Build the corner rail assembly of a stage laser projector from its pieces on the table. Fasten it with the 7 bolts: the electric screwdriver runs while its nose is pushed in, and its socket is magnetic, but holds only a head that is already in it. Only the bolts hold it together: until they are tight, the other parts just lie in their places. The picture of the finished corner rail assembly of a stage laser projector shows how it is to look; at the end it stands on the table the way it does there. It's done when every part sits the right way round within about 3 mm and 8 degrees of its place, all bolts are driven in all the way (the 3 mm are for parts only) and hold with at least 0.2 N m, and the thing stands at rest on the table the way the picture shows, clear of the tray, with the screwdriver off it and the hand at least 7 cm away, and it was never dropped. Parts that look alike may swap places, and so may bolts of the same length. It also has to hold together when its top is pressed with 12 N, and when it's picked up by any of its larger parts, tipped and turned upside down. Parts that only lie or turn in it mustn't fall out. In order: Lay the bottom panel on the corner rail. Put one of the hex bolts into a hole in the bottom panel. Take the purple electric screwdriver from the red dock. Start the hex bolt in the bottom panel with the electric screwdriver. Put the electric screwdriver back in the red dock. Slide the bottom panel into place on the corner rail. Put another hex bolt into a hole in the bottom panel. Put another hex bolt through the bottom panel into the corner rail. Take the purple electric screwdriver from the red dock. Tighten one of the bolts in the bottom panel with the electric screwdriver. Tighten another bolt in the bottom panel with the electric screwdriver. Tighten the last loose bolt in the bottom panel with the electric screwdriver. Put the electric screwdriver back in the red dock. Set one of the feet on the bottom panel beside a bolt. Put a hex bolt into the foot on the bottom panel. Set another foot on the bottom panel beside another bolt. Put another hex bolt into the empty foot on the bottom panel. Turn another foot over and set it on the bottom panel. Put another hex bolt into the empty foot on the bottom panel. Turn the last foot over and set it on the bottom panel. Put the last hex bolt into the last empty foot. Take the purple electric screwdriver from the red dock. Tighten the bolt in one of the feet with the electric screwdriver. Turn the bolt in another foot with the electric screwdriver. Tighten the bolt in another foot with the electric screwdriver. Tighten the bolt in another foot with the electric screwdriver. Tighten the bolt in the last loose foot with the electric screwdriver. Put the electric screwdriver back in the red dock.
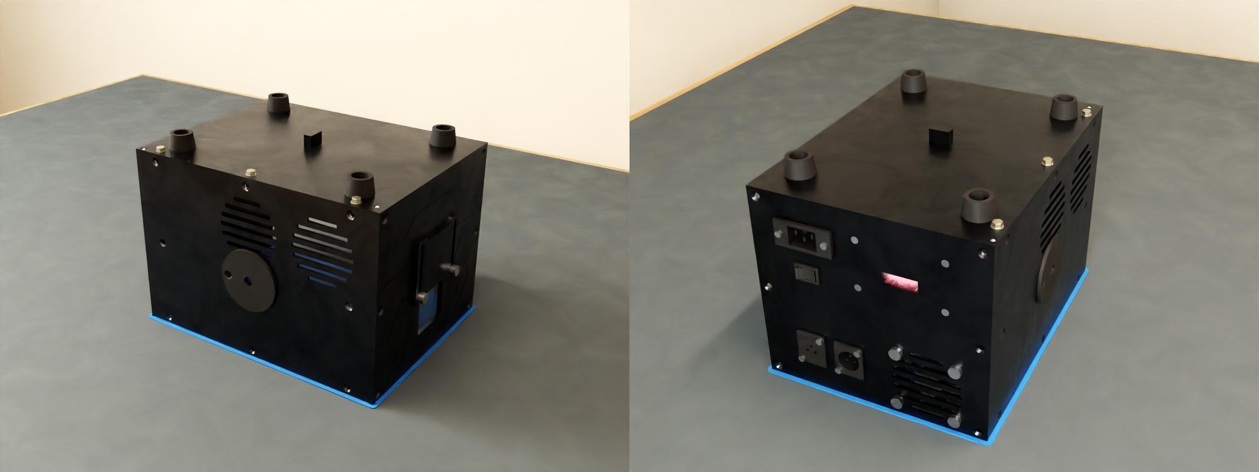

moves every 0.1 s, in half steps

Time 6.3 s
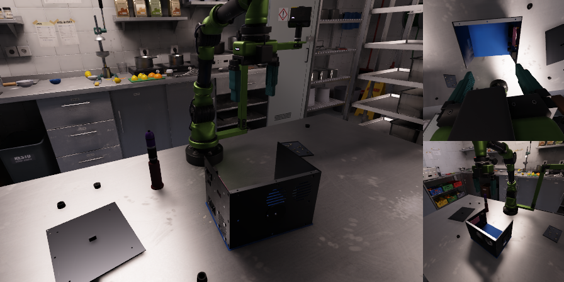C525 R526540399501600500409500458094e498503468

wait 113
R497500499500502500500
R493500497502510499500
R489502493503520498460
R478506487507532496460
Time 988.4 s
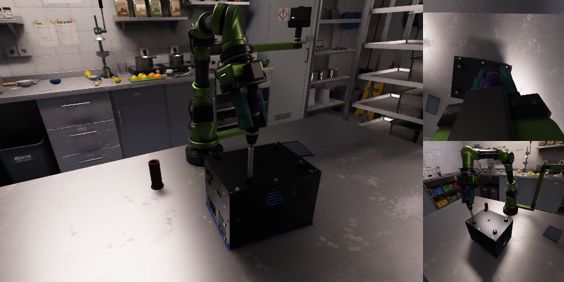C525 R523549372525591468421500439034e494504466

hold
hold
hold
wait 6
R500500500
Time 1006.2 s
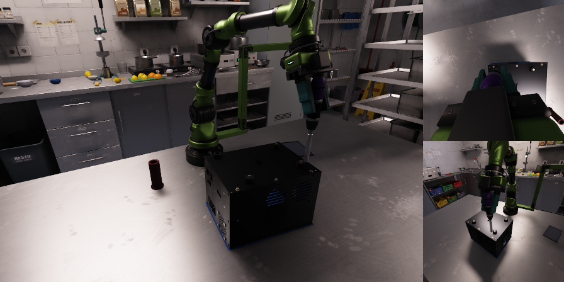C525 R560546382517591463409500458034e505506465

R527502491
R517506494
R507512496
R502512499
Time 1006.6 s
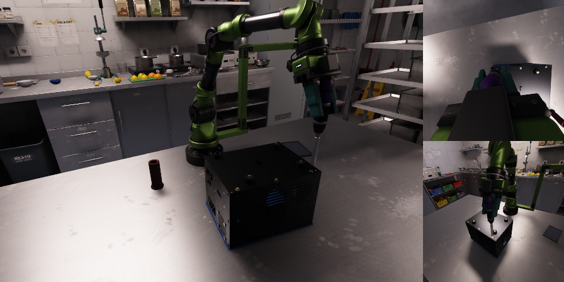C525 R564548381518591463409500458034e508507463

R500512500
R498512501
R498512501
R500510500
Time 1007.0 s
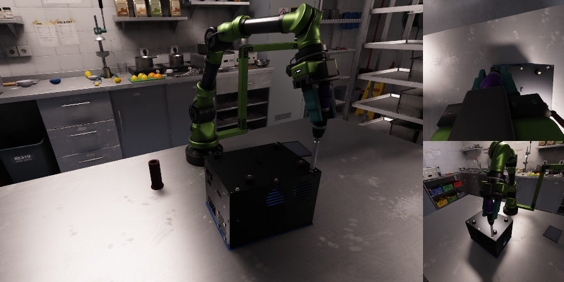C525 R564550381518591463409500458034e507507463

R500510500
R500508500
R500504500
hold
R500500500
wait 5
R500502500
R500504500
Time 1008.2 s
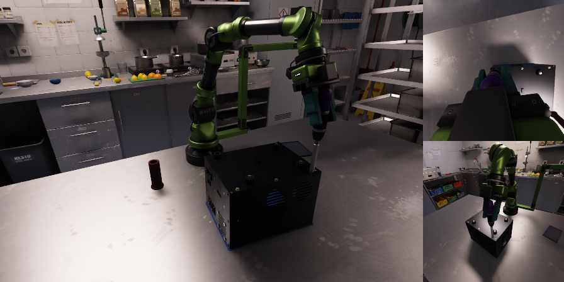C525 R564552380518591463409500458034e507507463

R500508500
R498510501
hold
R500510500
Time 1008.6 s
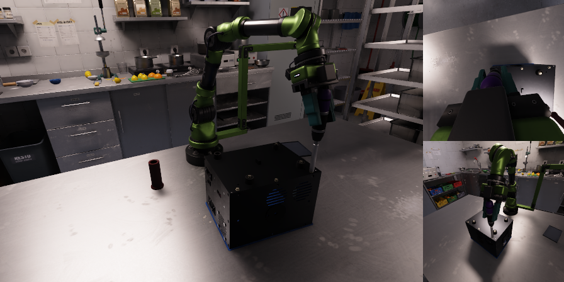C525 R564552381518591462409500458034e507506464

R501510502
R500508500
R500508500
R500510500
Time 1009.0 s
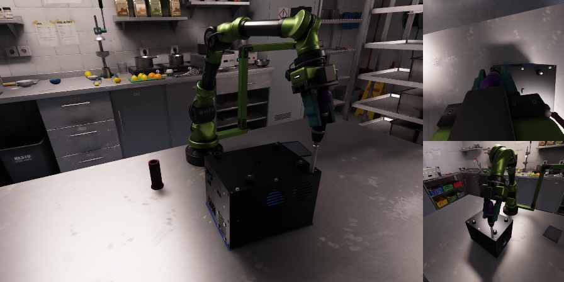C525 R564553381518591462409500458034e507506464

R500510500
R500510500
hold
R501510502
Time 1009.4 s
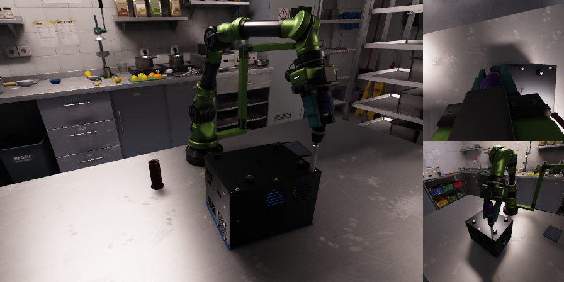C525 R564553381518591462409500457034e507506464

hold
R500512500
hold
hold
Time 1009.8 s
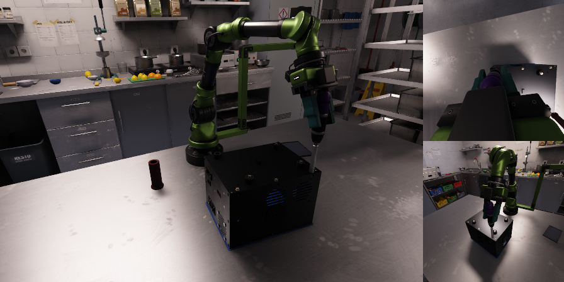C525 R564554381518591462409500458034e507506464

hold
hold
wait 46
R500504500
R501498502501502502500
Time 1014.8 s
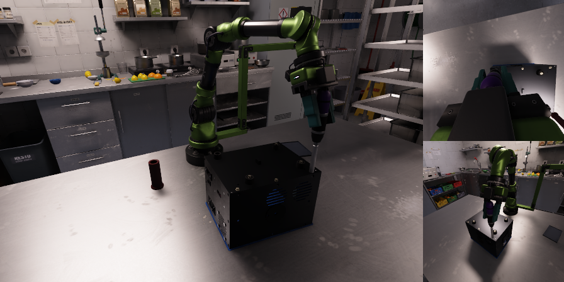C525 R564553381518591462409500458034e507506464

R501492502501504502500
R500486504503506501500
R502474511502512499500
R501468518502518499500
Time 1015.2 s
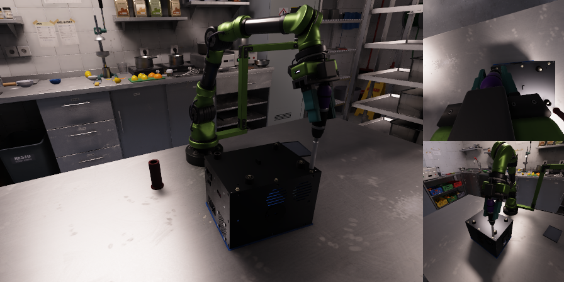C525 R564550382515591462407501464034e507506464

R503474520500524500500
R504480521500526500500
R502484522500526500500
R500488519500524500500
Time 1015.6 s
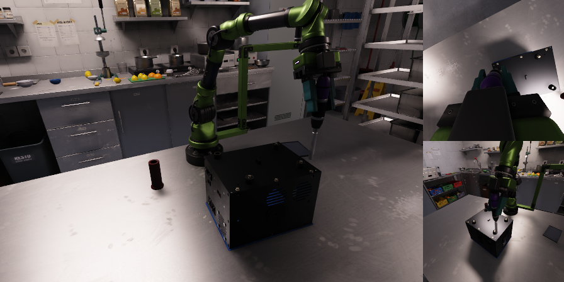C525 R564546386509591460402500480034e509506466

R497492514500520500500
R496494509500514500500
R499496505500508500500
R499498503
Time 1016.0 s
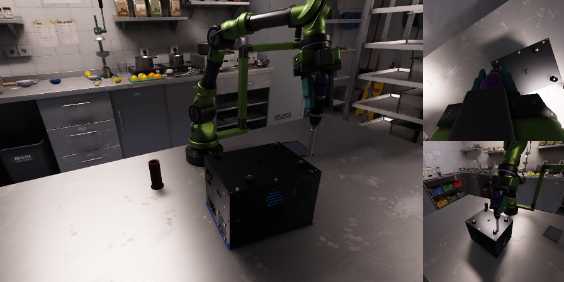C525 R564545388504591459400501491034e510506467

hold
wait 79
R497500499
R492500498
R482502497
